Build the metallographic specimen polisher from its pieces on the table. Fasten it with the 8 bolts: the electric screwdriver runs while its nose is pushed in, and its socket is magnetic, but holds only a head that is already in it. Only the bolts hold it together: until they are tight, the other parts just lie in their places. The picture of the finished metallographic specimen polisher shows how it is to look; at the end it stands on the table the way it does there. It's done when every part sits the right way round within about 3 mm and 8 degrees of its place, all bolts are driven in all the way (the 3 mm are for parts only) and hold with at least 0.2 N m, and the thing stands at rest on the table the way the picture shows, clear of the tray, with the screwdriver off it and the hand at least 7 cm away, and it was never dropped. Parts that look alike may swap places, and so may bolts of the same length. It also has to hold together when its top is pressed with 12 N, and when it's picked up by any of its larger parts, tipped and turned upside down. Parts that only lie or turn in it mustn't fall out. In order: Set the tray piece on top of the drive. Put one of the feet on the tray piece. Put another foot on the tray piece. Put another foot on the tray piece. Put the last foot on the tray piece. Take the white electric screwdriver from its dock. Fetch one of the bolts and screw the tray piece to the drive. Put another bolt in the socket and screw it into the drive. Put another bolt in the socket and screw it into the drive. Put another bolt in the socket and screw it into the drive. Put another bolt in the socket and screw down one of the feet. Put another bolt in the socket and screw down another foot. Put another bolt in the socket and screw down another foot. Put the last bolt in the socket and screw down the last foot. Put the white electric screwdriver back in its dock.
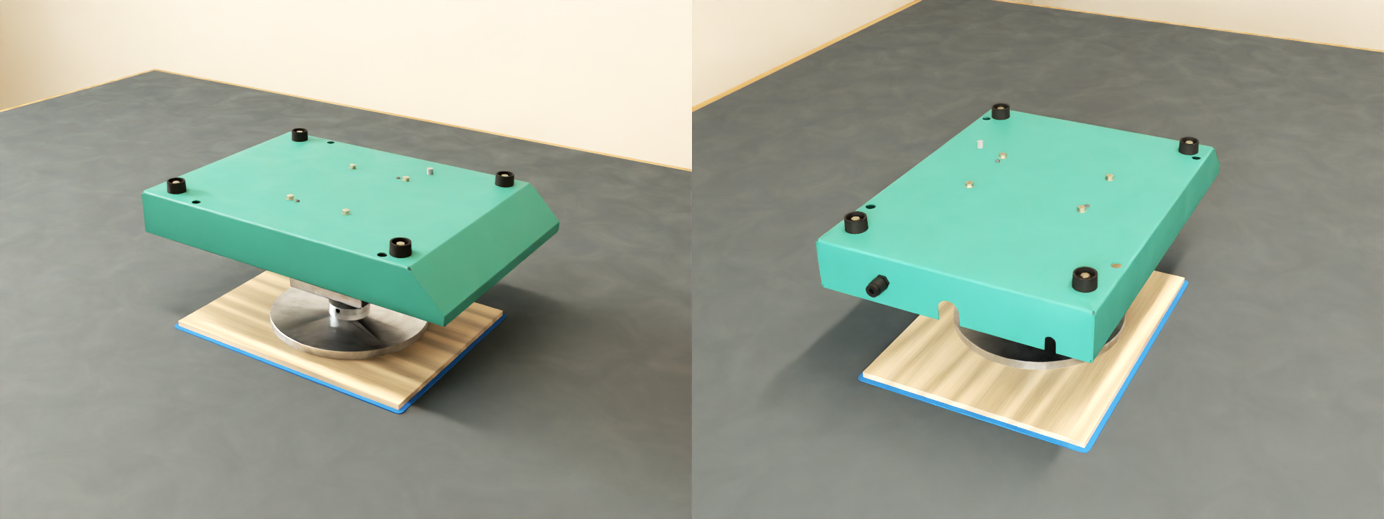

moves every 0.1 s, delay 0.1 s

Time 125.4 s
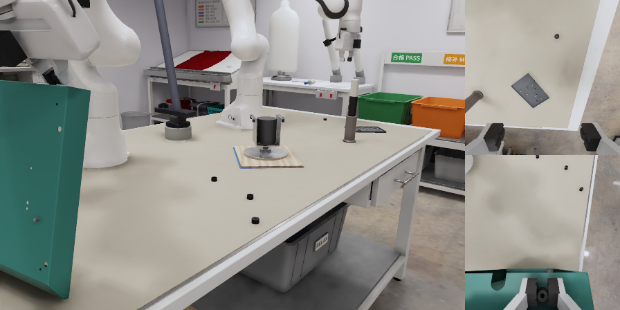C516 R440513385525585546588500452010e406439477 L623517683500600500558500581080e511423680

R470490471511500489500
R465490477510500488500
R459489487506500486500
R458488499502500485500
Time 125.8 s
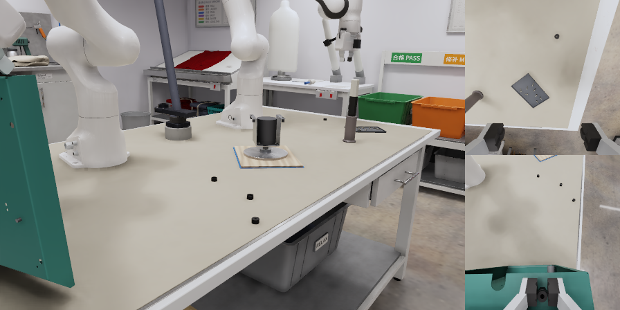C516 R427509373538573557587492452010e400458459 L623517683500600500558500581080e511423680

R459484507498500486500
R465480511496501488500
R477481509497500493500
R489488504498500497500
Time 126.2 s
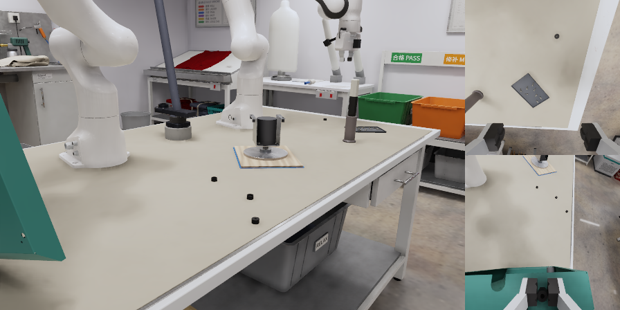C516 R412502376552565555584474452010e390458460 L623517683500600500558500581080e511423680

R499498501
hold
hold
R500498499
R501496501500499500500
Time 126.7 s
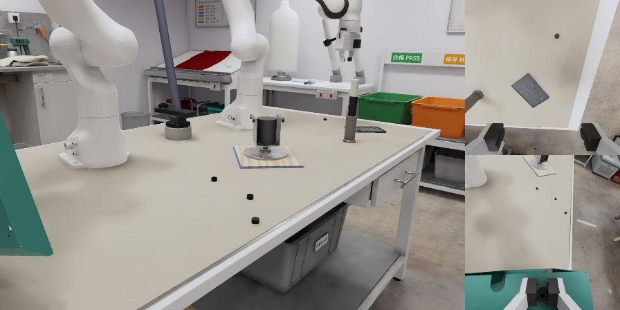C516 R410501376553565555584472453010e388457462 L623517683500600500558500581080e511423680

R506486507500496500500
R511476515500493500500
R515476524500488500500
R517483530500485500500
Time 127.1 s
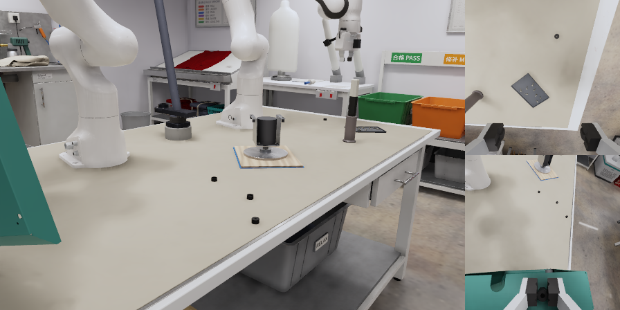C516 R412497379550565558586472457010e390454463 L623517683500600500558500581080e511423680

R519487533501483500500
R519485533500483500500
R518485532500483501500
R519485532500483501500
